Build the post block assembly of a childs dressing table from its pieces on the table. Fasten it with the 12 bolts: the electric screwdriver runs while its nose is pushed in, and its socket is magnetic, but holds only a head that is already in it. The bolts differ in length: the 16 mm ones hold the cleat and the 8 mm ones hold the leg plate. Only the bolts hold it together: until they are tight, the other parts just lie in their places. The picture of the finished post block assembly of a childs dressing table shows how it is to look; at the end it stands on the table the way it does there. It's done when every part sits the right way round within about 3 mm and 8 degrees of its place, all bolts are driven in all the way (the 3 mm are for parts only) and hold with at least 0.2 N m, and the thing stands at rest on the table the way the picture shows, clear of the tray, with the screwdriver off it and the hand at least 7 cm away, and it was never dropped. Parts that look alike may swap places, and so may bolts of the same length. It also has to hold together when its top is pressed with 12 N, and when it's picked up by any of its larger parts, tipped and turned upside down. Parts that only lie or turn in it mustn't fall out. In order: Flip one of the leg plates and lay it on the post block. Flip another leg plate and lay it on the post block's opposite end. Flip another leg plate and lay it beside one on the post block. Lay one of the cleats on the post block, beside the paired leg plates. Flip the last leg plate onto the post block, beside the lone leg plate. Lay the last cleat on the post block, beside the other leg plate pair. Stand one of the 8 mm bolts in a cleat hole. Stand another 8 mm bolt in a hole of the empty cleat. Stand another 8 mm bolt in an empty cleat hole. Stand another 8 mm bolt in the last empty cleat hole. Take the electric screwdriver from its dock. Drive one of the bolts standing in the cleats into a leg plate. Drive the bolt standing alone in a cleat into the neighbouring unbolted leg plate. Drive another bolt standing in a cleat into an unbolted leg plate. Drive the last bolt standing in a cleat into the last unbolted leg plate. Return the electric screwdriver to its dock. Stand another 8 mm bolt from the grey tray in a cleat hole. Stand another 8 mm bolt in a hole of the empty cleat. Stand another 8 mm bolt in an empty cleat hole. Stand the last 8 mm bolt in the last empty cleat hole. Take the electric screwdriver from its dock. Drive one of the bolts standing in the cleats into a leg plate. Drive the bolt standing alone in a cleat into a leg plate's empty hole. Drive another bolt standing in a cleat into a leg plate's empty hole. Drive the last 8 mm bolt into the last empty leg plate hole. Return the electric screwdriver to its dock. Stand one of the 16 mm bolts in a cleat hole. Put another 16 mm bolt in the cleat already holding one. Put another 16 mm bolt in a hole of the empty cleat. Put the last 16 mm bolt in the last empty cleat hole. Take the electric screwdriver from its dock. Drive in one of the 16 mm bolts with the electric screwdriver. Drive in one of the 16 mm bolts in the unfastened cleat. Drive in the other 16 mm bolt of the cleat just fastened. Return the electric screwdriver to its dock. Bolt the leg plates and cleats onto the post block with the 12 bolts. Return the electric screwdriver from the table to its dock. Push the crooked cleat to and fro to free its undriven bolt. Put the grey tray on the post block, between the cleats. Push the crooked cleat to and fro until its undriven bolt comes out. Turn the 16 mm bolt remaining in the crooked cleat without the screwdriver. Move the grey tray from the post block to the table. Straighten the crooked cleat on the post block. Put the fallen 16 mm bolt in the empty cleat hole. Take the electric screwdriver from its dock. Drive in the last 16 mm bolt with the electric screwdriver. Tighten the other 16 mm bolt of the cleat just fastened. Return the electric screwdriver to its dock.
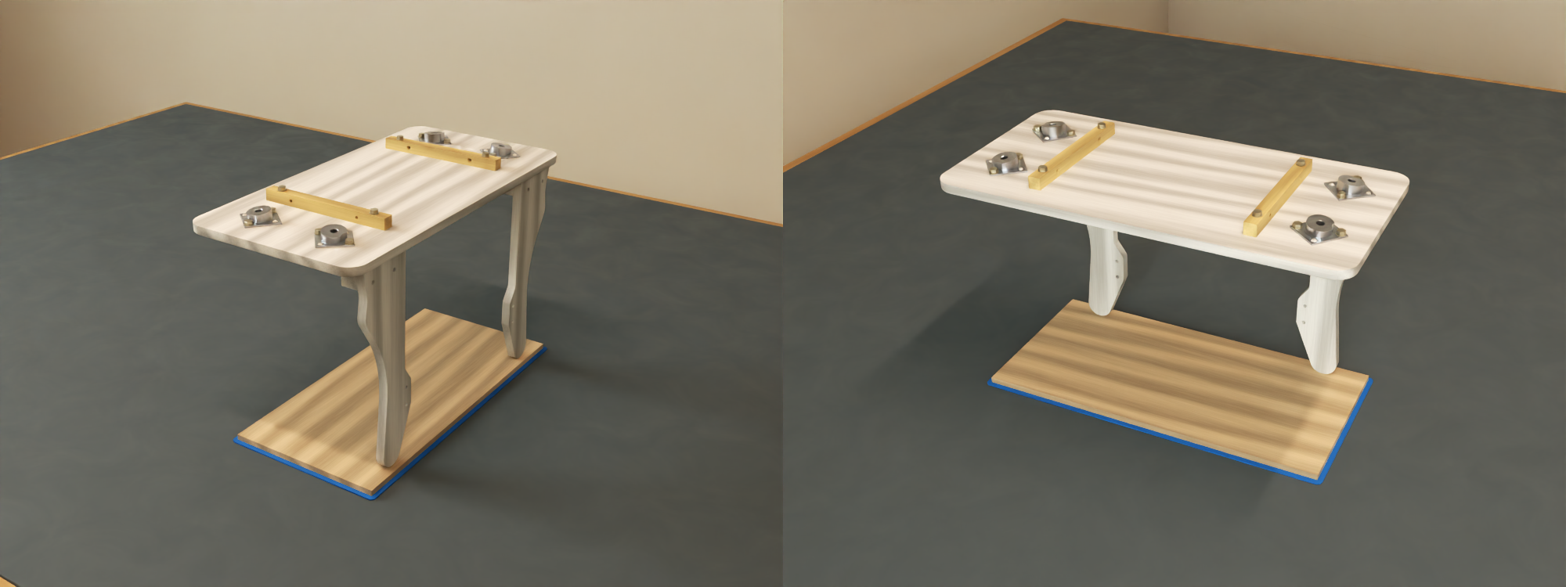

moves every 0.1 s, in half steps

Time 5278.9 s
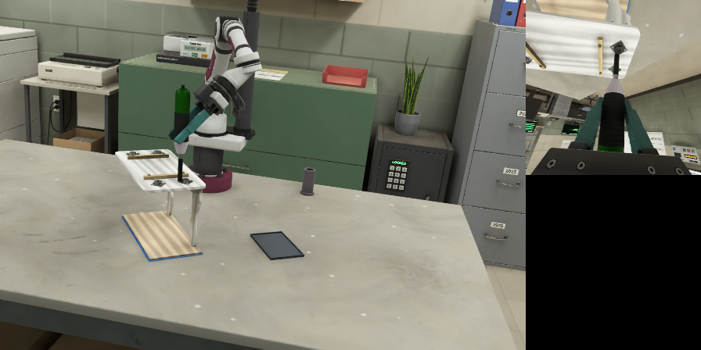C519 R455591575438570465549499413035

R500506500
R500506500
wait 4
R500504500
R500506500
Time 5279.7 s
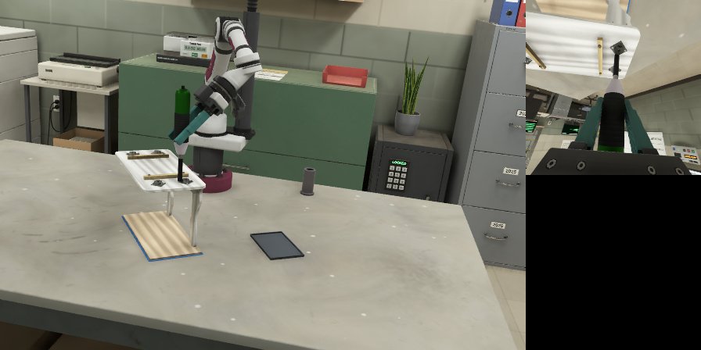C519 R455592575438570465549499413035

hold
hold
hold
hold
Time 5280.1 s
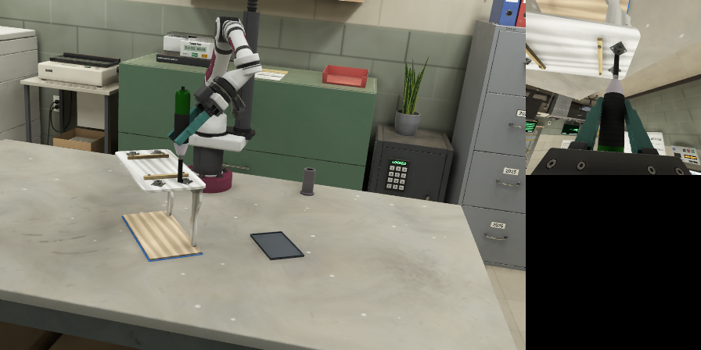C519 R455592575438570465549500413035

hold
hold
R500504500
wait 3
R500504500
hold
hold
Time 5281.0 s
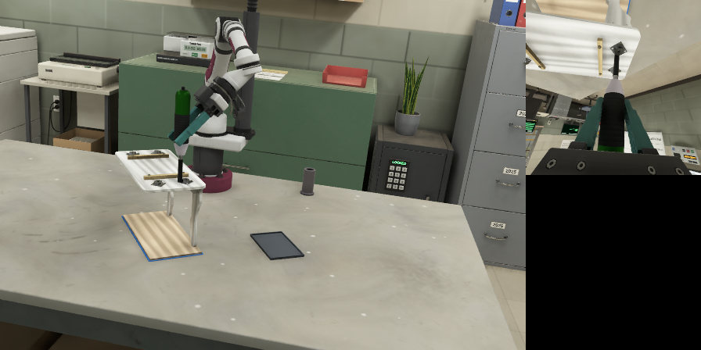C519 R455592575438570465549500413035

R500504500
hold
R500506500
hold
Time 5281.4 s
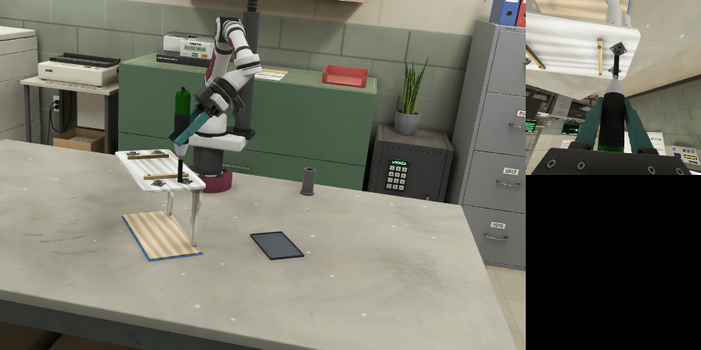C519 R455592575438570465549500413035

hold
hold
hold
R500506500
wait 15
R500502500
R500500500
R501496502
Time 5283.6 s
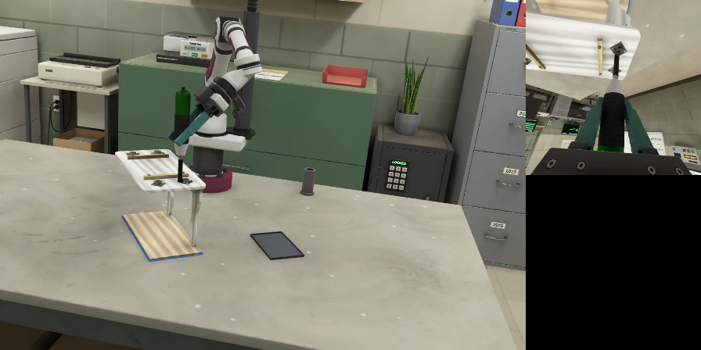C519 R455592575438570465549500413035

R501490502
R500484500
R500472500
R500466500
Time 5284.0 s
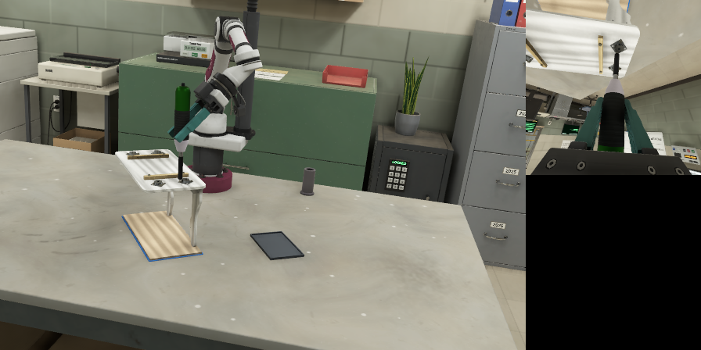C519 R455589575438571465549500413035

R498466504
R496466511
R490474530
R482486556
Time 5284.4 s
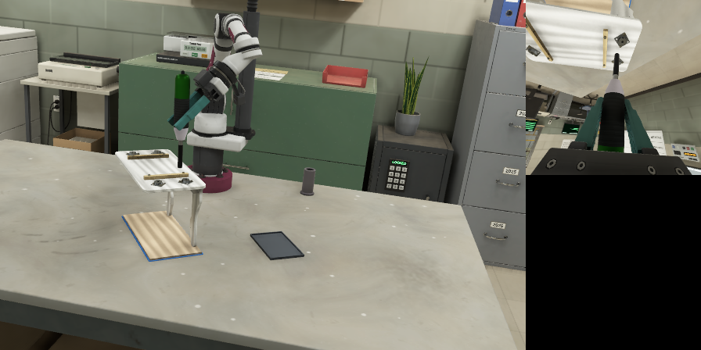C519 R454583578438570465549499413035

R475494573
R472498583
R471500589
R468500591
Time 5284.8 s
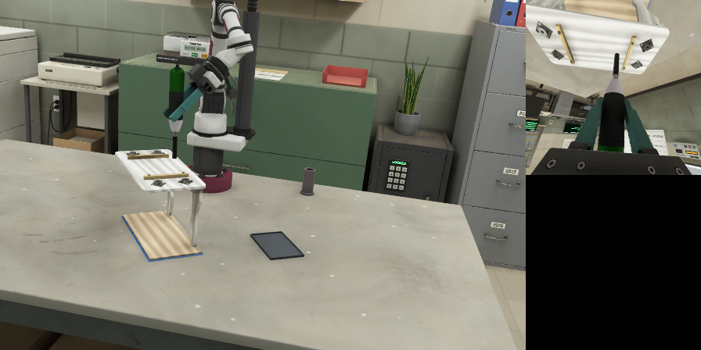C519 R448582595438570464550499413035

R466498592
R468498594
R471500589
R474504579
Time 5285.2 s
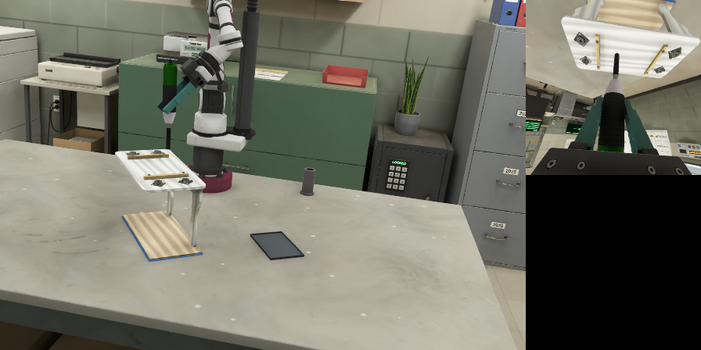C519 R442583611438570464550499413035

R480508560
R489512538
R494512519
R498510507
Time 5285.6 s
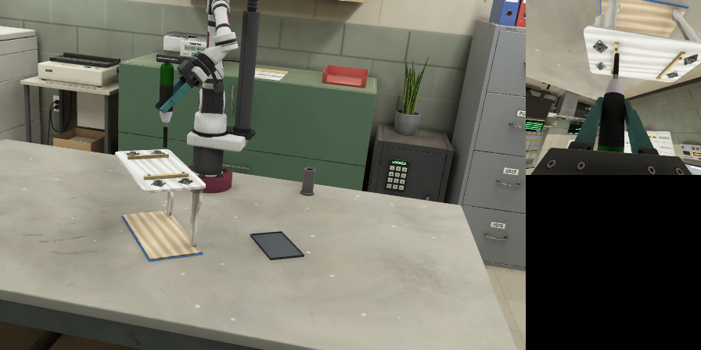C519 R438585622438570465549499413035

hold
R500500500
hold
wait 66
R500500500
